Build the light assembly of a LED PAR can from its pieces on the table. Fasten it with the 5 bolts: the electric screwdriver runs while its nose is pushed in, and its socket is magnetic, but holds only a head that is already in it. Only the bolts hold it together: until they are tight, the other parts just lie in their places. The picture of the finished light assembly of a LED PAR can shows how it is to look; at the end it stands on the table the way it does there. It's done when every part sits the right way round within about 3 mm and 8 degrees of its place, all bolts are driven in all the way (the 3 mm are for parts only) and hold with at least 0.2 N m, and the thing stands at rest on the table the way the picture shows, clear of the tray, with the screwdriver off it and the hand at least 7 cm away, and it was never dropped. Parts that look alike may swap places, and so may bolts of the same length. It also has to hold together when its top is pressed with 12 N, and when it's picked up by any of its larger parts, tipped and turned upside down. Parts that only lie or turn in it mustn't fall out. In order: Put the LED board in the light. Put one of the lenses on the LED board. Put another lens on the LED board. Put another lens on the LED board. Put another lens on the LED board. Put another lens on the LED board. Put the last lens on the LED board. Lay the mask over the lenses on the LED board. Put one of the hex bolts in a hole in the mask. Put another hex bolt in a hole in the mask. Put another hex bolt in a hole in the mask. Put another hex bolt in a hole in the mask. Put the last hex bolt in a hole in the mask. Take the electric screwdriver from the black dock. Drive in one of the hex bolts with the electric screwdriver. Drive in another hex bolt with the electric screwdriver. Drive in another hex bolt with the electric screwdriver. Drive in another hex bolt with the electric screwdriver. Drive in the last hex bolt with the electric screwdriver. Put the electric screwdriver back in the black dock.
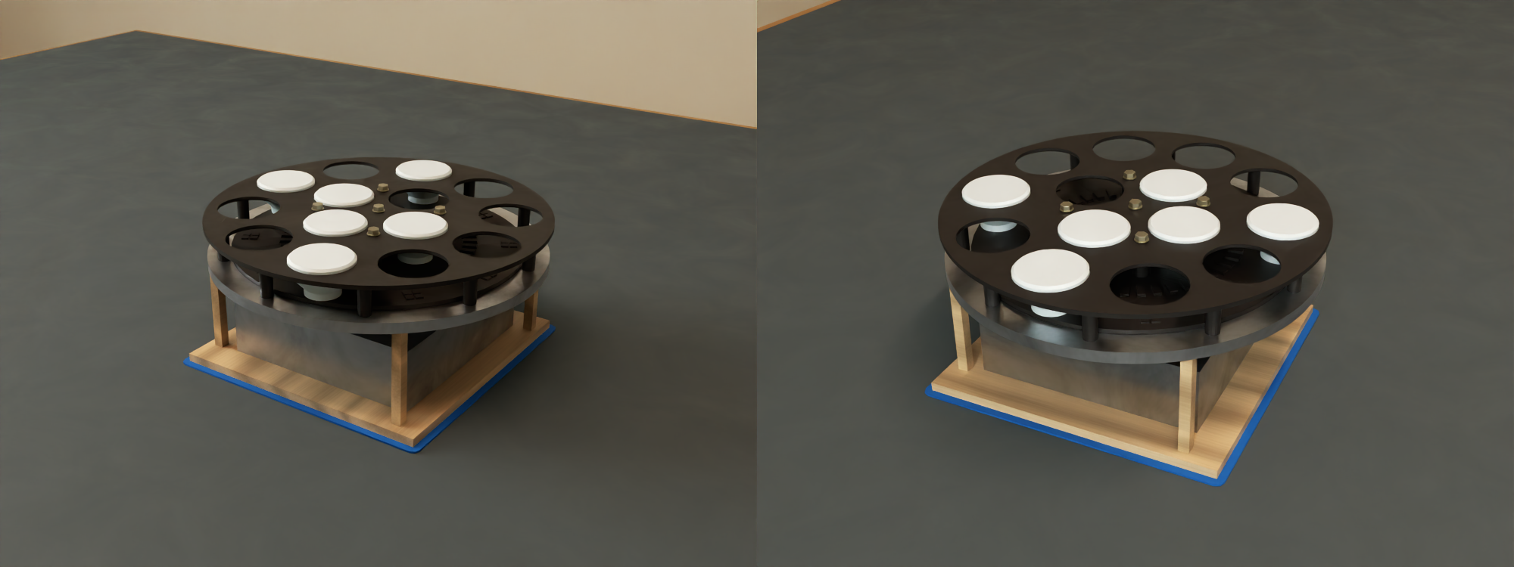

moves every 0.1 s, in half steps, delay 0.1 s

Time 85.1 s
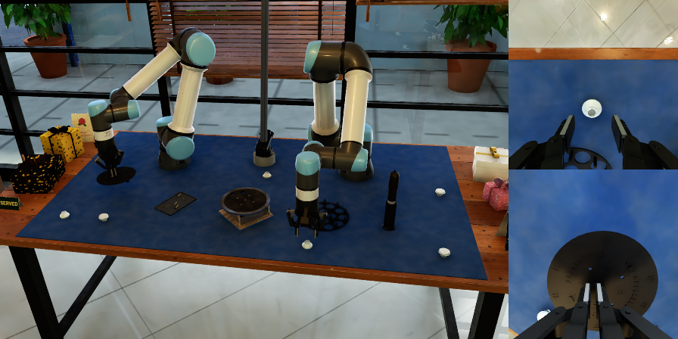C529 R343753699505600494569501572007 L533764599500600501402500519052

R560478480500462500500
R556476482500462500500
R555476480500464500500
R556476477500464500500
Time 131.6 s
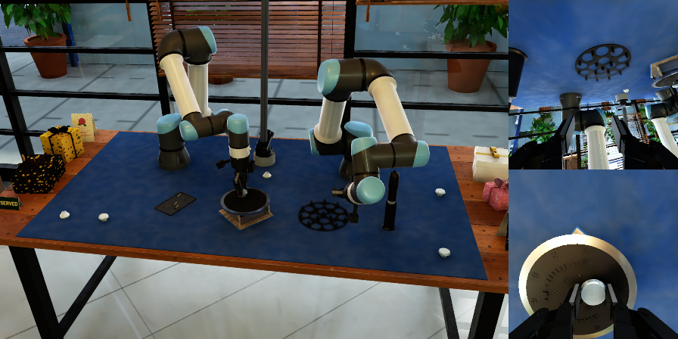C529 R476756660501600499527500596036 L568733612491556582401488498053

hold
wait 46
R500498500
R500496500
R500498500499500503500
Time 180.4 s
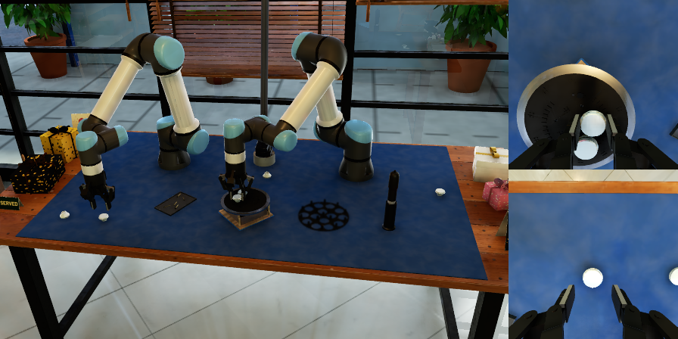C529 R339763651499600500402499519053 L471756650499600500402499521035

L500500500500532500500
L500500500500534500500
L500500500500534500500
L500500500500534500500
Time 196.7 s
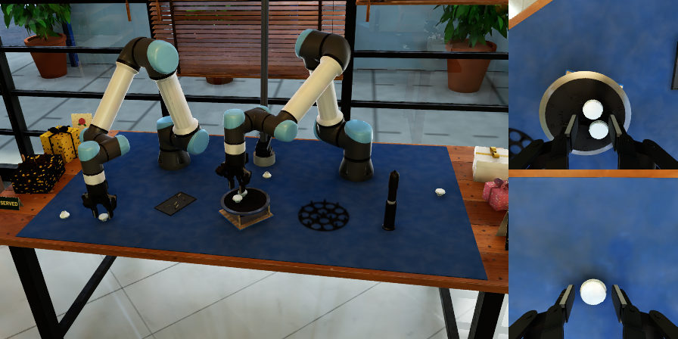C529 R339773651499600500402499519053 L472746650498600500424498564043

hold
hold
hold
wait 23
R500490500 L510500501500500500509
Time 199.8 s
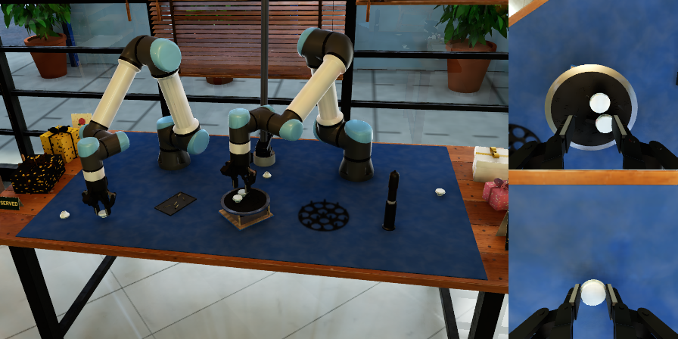C529 R342766650499600500402499519035 L480747650498600500424498564053

R586450497 L598508516
R597456496 L600508515
R598458495 L598508511501500497500
R597458496 L599508508
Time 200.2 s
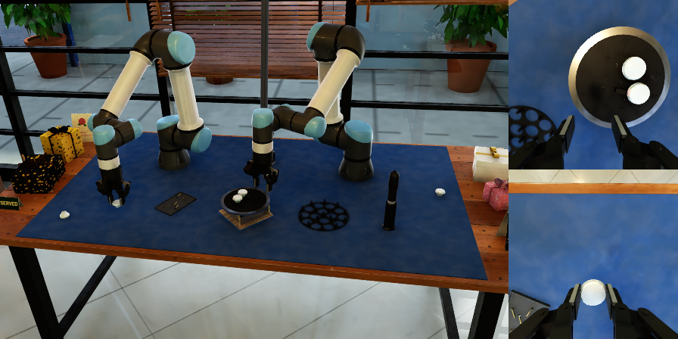C529 R361755650499600500402499519035 L501748654497600500424497565053

R590456497 L599506508
R589456498 L603506511
R590462497 L604506513
R590466497 L602506514
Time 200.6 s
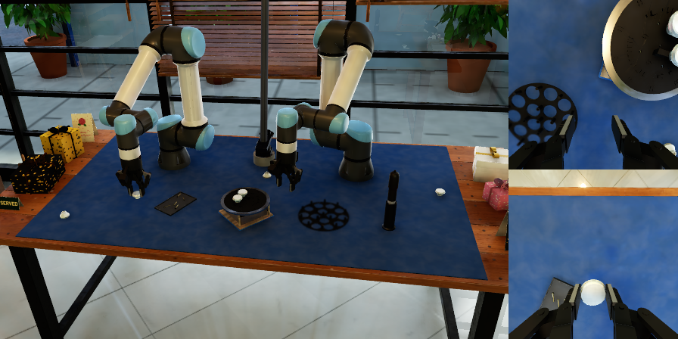C529 R379747649499600500402499519035 L521750656497600501424497565053

R590470497 L601506512
R592472496 L599506513
R598476498 L596506512
R599482497499494498500 L598506511500502496500
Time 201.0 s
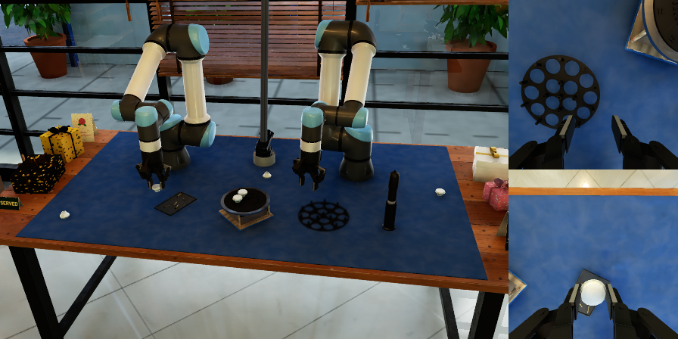C529 R402739649499600500402499519035 L545752659496600500424497565053

R598490495500484500500 L603506511
R600498494500476500500 L607506511
R604502494498472501500 L605506512
R605508496498472501500 L604506513
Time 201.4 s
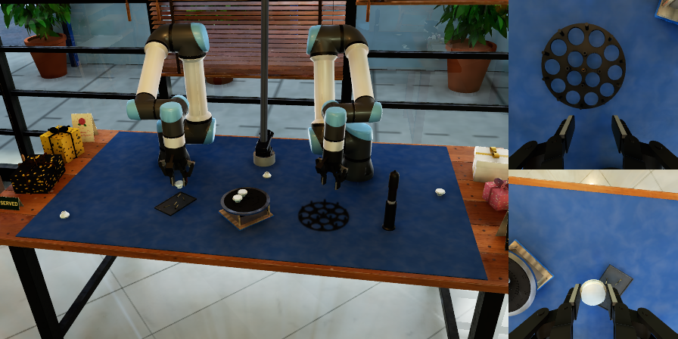C529 R424737648498600500400498506035 L567753662497600500424497565053

R600512494498472501500 L603506511
R596516494500472500500 L603506511502500496500
R597520496500470500500 L607506511
R597524496498470501500 L606508513
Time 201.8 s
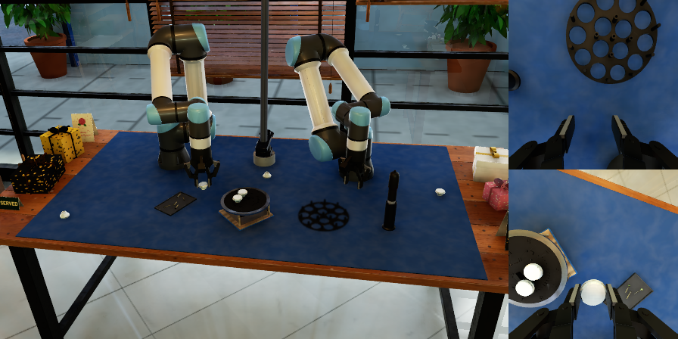C529 R443739647496600499401496487035 L586755664497600500424497565053

R597524493498472501500 L604508517
R596524492498474501500 L601508516
R596526492498474501500 L601508512
R587530495498474501500 L593506510
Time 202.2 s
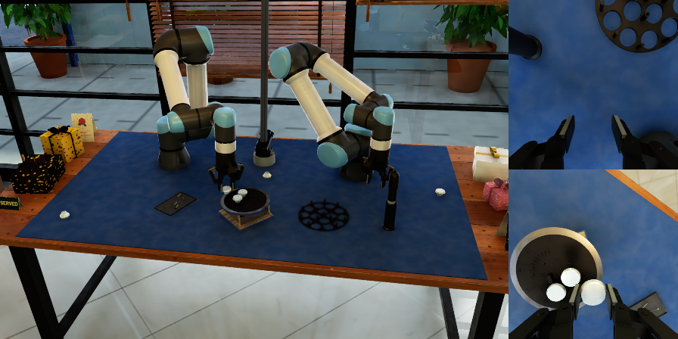C529 R467745646495600497407494464035 L611757667497600500424498565053

R571538499500478500500 L581502509
R548540500500484500500 L567498508
R523536501 L550500506
R504522500 L530500504501500497500
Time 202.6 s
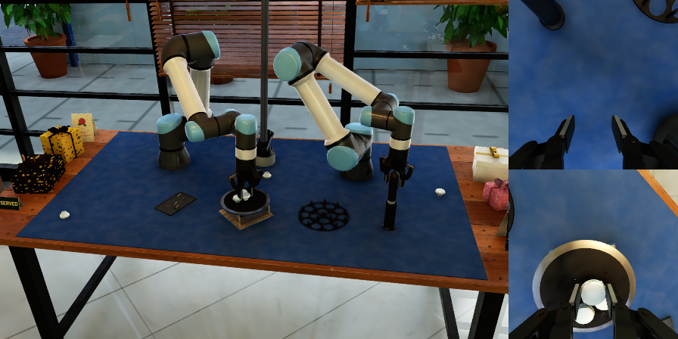C529 R480752645494600497413493451035 L626758669497600500424498565053

R499510498
hold
L500500500
hold
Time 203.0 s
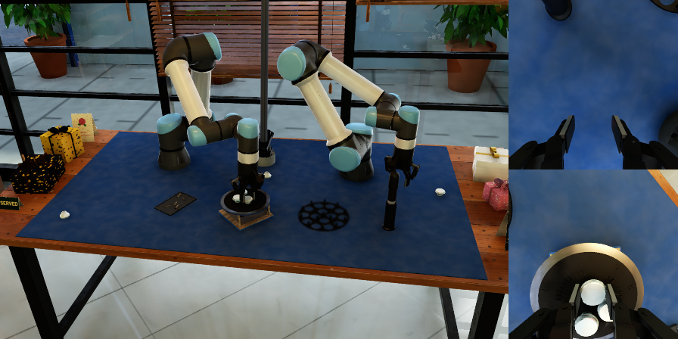C529 R481755645494600496413493451035 L630758669498600500424498565053

hold
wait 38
R500502500497500499500
R500504500496500498500
R500504500
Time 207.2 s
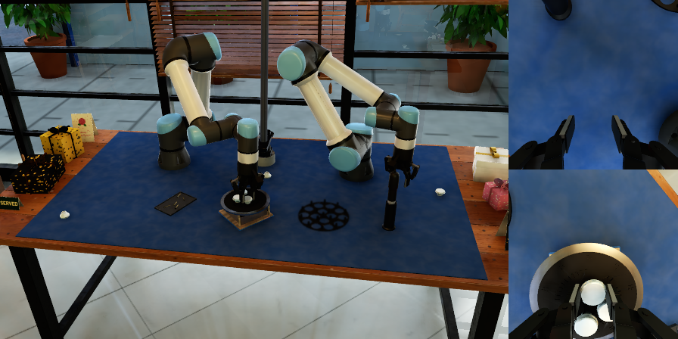C529 R481755645494600496413493451035 L630758669498600500424498565053

R500504500
R500504500
R500504500
R500504500
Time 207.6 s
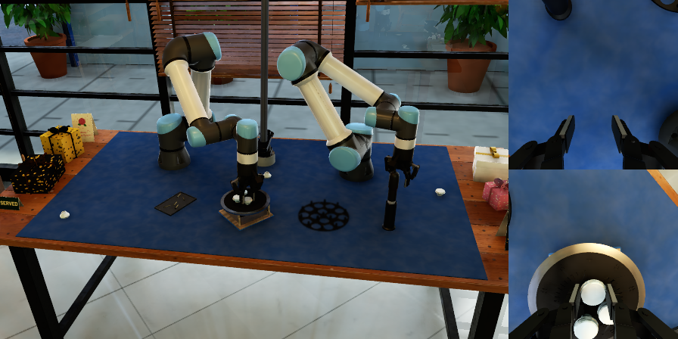C529 R481756645495600495413493451035 L630758669498600500424498565053

R500506500
hold
R500500500
hold
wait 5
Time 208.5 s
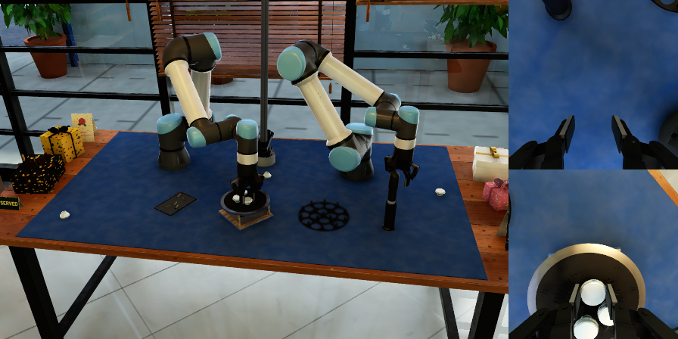C529 R481756645495600495413493451035 L630758669498600500424498565053

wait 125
R500500500500500500514
R500500500500500500508
hold
R500486500 L512500500
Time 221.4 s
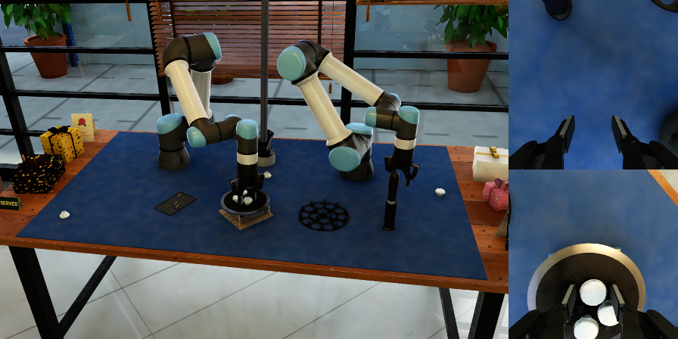C529 R481756645495600495413493451043 L630758669498600500424498565053

R499468498 L529500502
R477458499 L551500505
R443462505500502500500 L574500509
R422478508 L586506514
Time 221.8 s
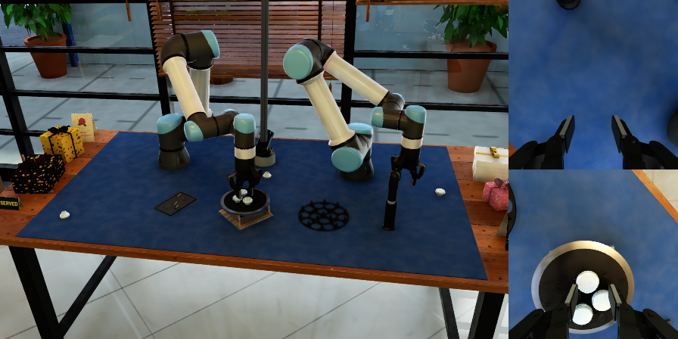C529 R475749646496600494413493451044 L641758670497600500424498565053

R410496507502502499509 L594512516
R405506507502504499500 L593512514501500497500
R403504507 L594506509
R412504506501502502500 L587504508
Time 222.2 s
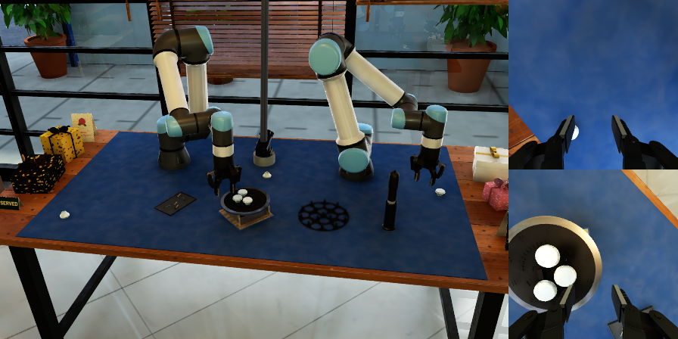C529 R457748647497600495412495453053 L659760673497600500424498565053

R425504506501502502500 L577506510
R440504504501502502500 L552512507
R456504504 L527518503
R479504503 L507514501
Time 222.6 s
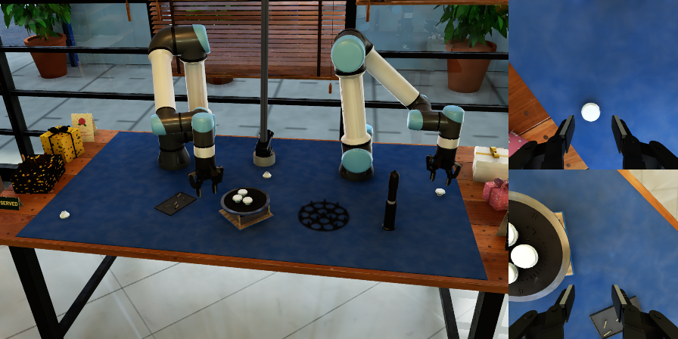C529 R441749648497600495411495454053 L673762674498600500424498565053

hold
R498500501 L500500500
hold
R500500500
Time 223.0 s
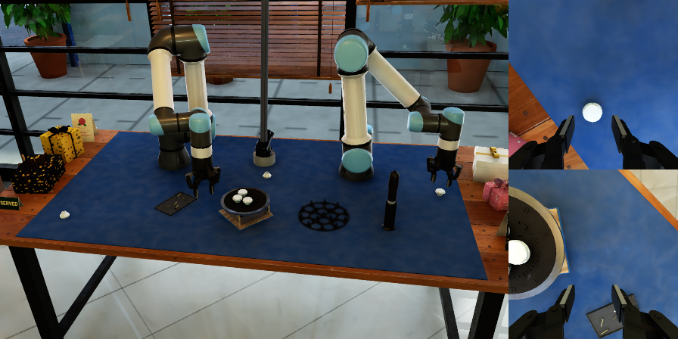C529 R440750648496600495411494454053 L673763674498600500424499565053

hold
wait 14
L503510501
L505524504
L506534506
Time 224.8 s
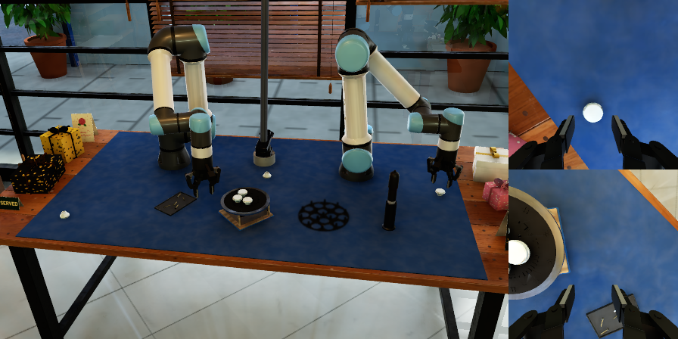C529 R440750648496600495411494454053 L674765675498600500424498565053

L505536504
L504532502499500498500
L501524502
L500516500
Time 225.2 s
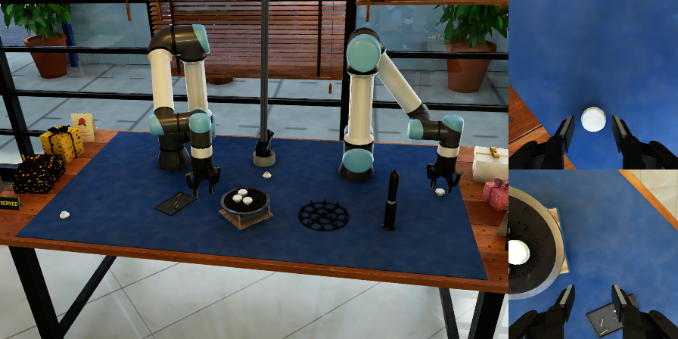C529 R440750648496600495411494454053 L674772675499600500424499565053

L500506500500500500467
L500500500
hold
hold
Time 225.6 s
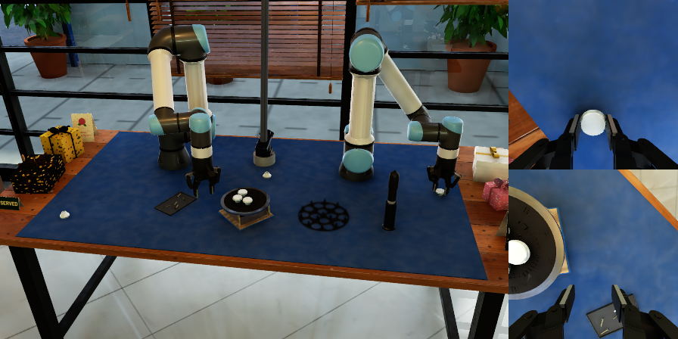C529 R440750648496600495411494454053 L675773675499600500424499565035

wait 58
R491500500 L500492500
R476504502502502499500 L500474500
R454506503 L495450496500502500500
R429508504500502500500 L488426484500506500500
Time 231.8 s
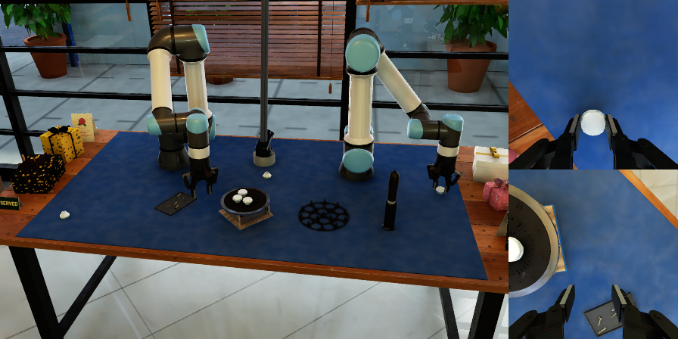C529 R435750649496600496411495455053 L674768675499600500425499566035

R412510504500502500500 L479412471502508499500
R408512504500504500500 L465414462501508502500
R406512505 L456420458501510502500
R401510508502502499500 L456418458501512502500
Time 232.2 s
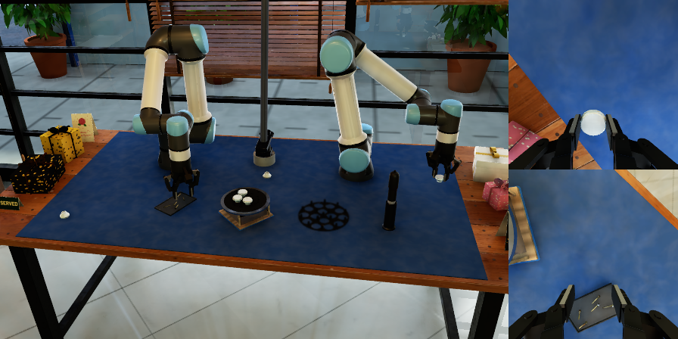C529 R418752649497600496410496457053 L668751669500600500428500570035

R398506510502502499500 L454414459499512503500
R399506509501504502500 L450414460499512503500
R401506508501504502500 L446418462499512503500
R399506509 L442422462499512503500
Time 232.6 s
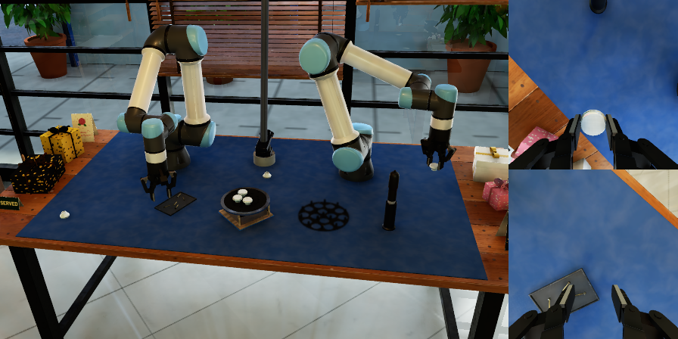C529 R396754651498600497409497458053 L658733660500600500435500576035

R399506509501502502500 L440426463501512502500
R399506509501504502500 L436430465501514502500
R397508508 L430436466499516503500
R400510506501502502500 L427442468499518503500
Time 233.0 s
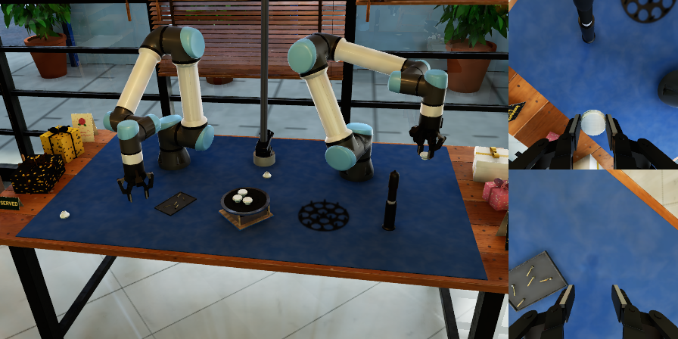C529 R370756654498600498408497460053 L642715652500600500444500583035

R400512506503504501500 L423444465501520502500
R401514508 L419446463501518502500
R401512508500502500500 L416452465499518503500
R401508508500504500500 L411460468499520503500
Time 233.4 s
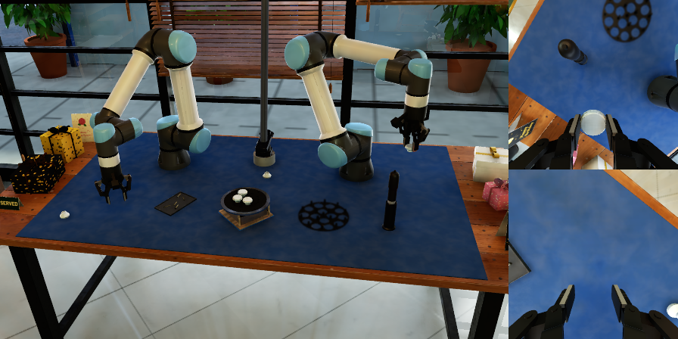C529 R348758655499600499408499462053 L625704645500600501457499590035

R403504507 L408470472499520503500
R403502504501502502500 L407474474501520502500
R404502506501502502500 L405482478501520502500
R404504508501504502500 L401492483499520503500
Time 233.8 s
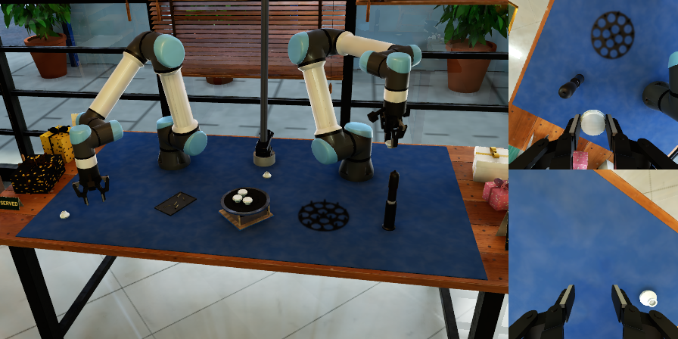C529 R327759656499600499407499464053 L604698639500600502471499596035

R403506511 L397500485499518503500
R407510511500502500500 L397508485499518503500
R413510508500502500500 L396516487499518503500
R422510505500504500500 L397522489499518503500
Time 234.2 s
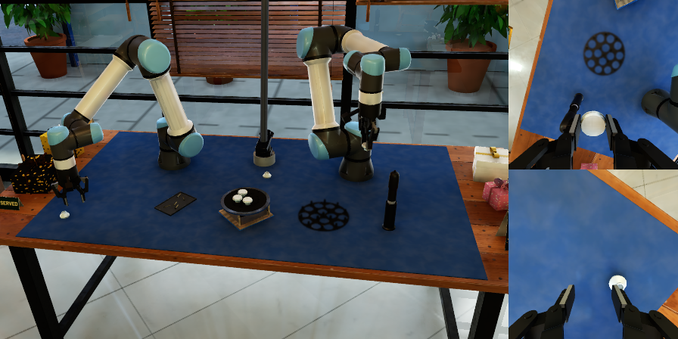C529 R309761658500600500406500466053 L585699637500600501483499598035

R439512502 L398526491499518503500
R464520502 L399530493499518503500
R485518502 L398530498498518501500
R496508500 L397530505498518501500
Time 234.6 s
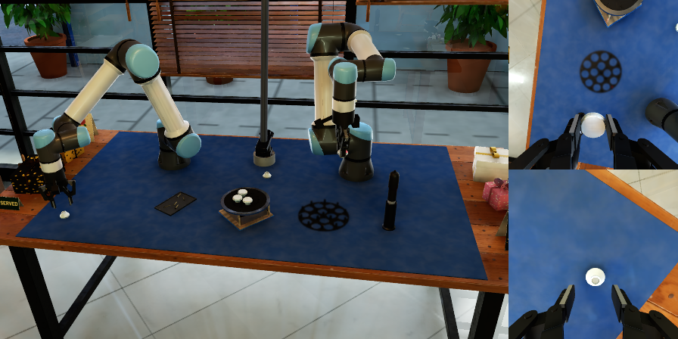C529 R298764659500600500406500467053 L560705635501600501498499600035

L398532511499518503500
L403538516501516502500
L406540521499514503500
L408540524499512503500
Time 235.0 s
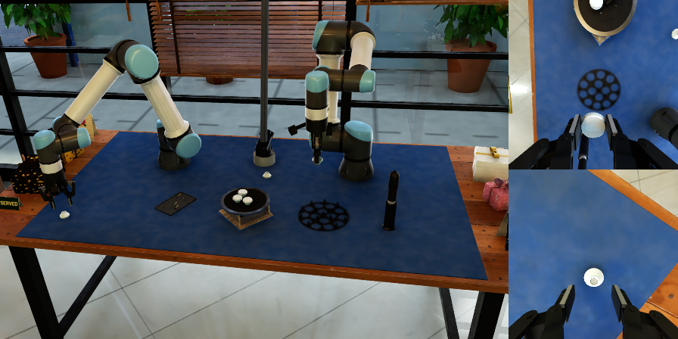C529 R297764659500600500406500467053 L542712638502600501508498600035

L408540529499512503500
L412542531501512502500
L415544532501512502500
L415548532499512503500
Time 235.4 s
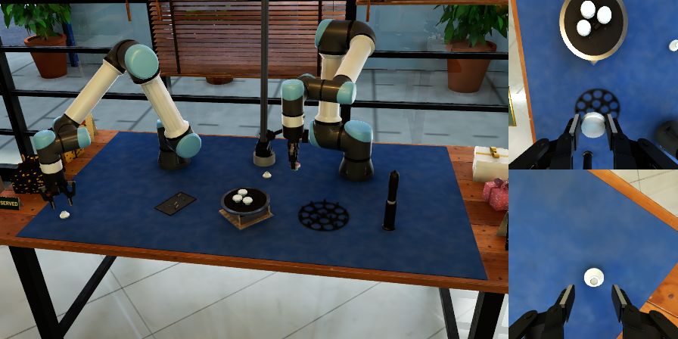C529 R297764659500600500406500467053 L523720644502600501518498598035

L415548532499512503500
L414548535499512503500
L414546539500512504500
L411546541502512503500
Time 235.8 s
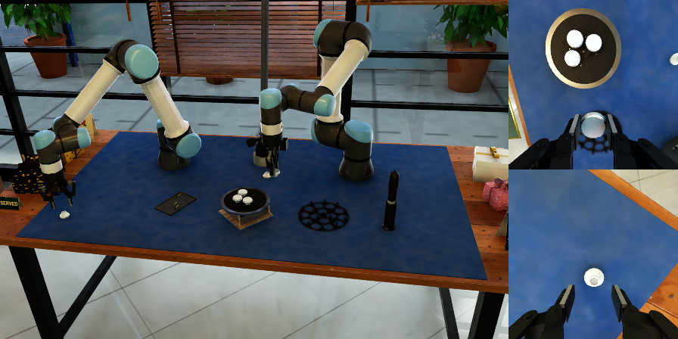C529 R297764659500600500406500467053 L504730652502600501526499596035

L411546541501512502500
L412548540499512503500
L416546538499512503500
L417544540501512502500
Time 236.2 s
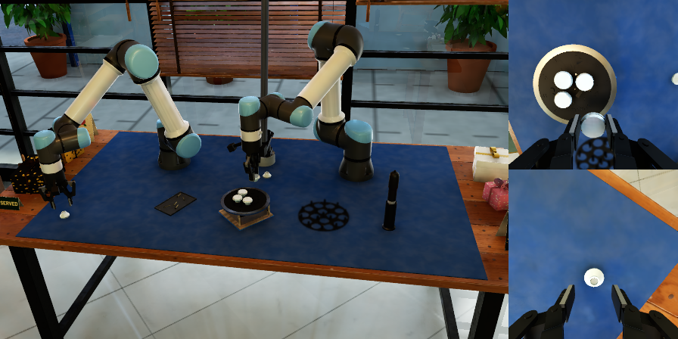C529 R297764659500600500406500467053 L483741662502600501536499593035

L422546537501512502500
L436550529501510502500
L457548517499506503500
L480542509
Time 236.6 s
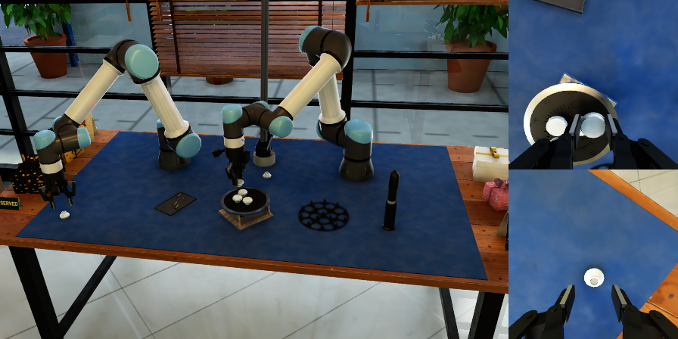C529 R298764659500600500406500467053 L471750668502600501542498591035

L496530500
hold
L500504500
hold
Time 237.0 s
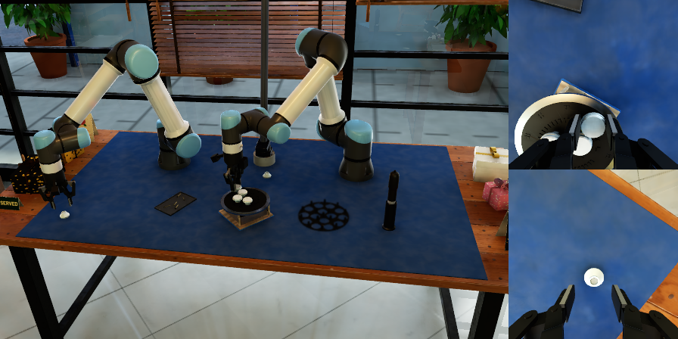C529 R297764659500600500406500467053 L469755668501600501543499590035

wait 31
L498500501498500501500
L498502504
L498500504499500503500
hold
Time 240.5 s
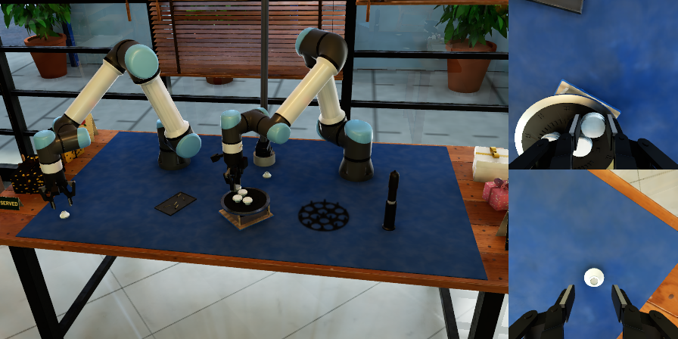C529 R297764659500600500406500467053 L469755669500600500543500590035

L500500500
hold
hold
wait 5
L500500500502500499500
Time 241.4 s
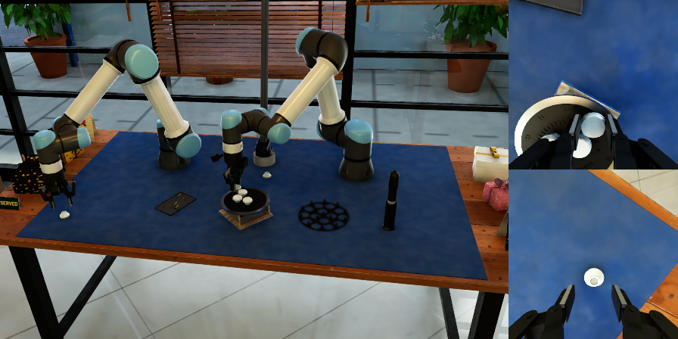C529 R297764659500600500406500467053 L469755669500600500543500590035

hold
L500502500502500499500
L500504500
L500504500
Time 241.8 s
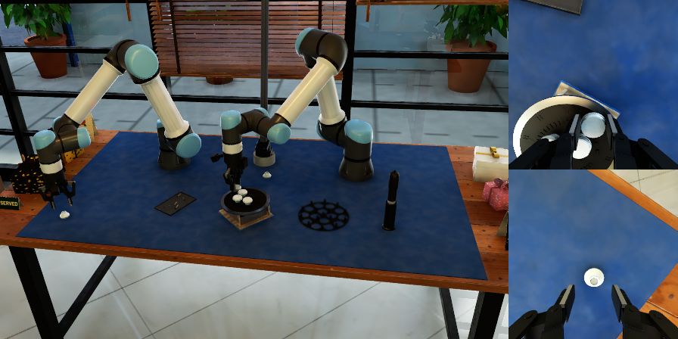C529 R297764659500600500406500467053 L469756669500600501543499590035

L500504500
L500506500
L500500500
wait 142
L500500500500500500514
L500500500500500500508
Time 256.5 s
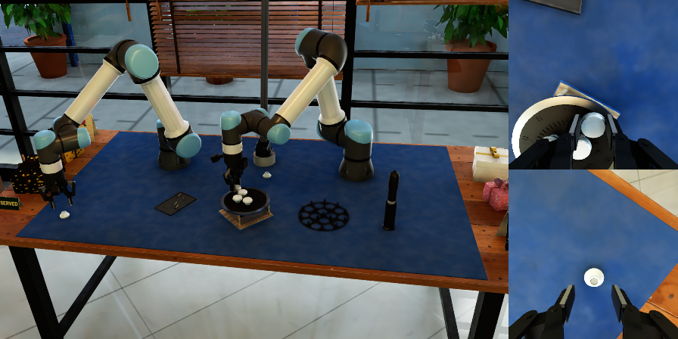C529 R297764659500600500406500467053 L469756669500600501543499590035

hold
hold
R500504500 L500498500
R500516500 L500486500
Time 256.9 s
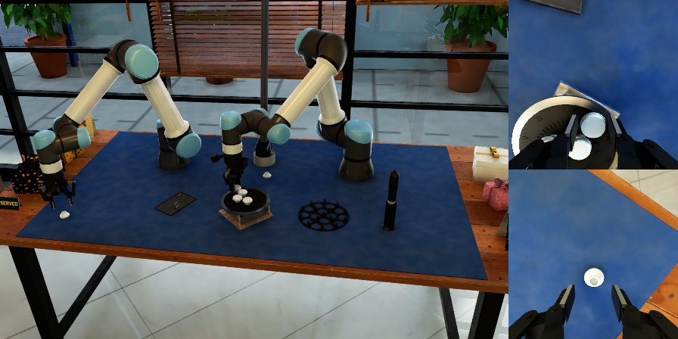C529 R297764659500600500406500467053 L469756669500600501543499590044

R497530499 L500474500
R497538499 L500464500
R498536501 L500460500
R500528500501500502500 L500468500
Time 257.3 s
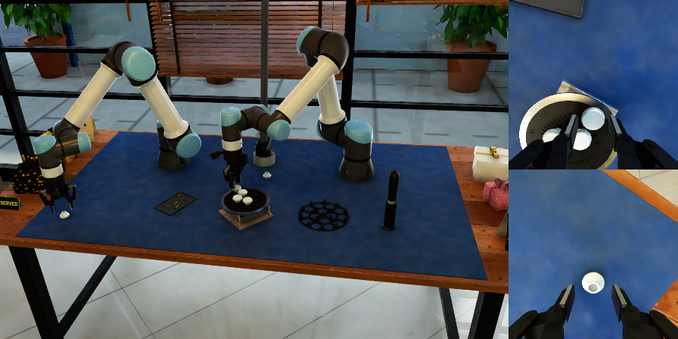C529 R297771659500600500406500467053 L469750669500600501543499590044

R500520500 L500480500
R500512500 L500490500
R500504500500500500467
hold
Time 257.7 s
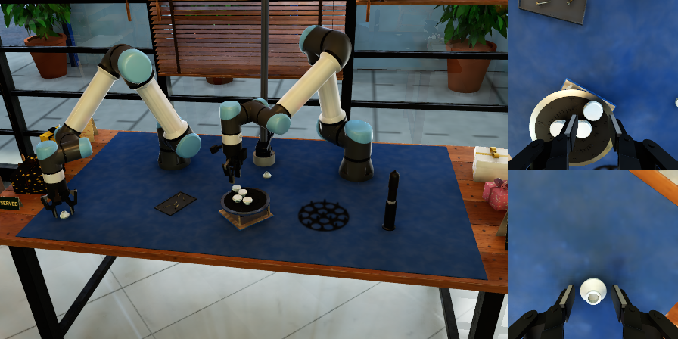C529 R297775659499600500406500467053 L469746669500600501543499590044

hold
hold
hold
hold
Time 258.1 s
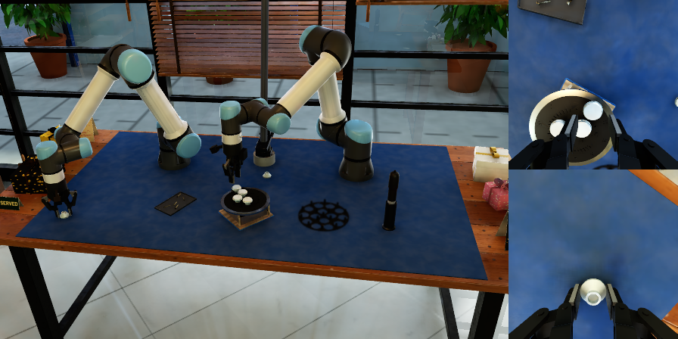C529 R297775659499600500406500467036 L469746669500600501543499590044

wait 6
R500492500 L498496497497502502509
R502474499 L495488491490506503500
R512458498503500498500 L492480486481510504500
R536452498515502494500 L487476482473514506500
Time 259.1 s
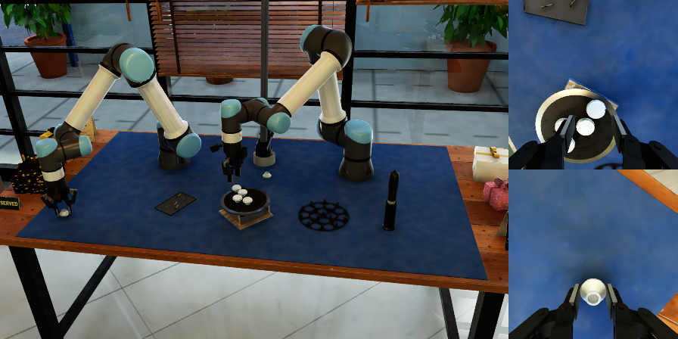C529 R298771659499600500406500467036 L468744667499600496546504589053

R559456494524504489500 L485474478470516508500
R577466491529504486500 L485472478469516511500
R589472487533504486500 L484470479469518511500
R594474484535506485500 L484468479468518509500
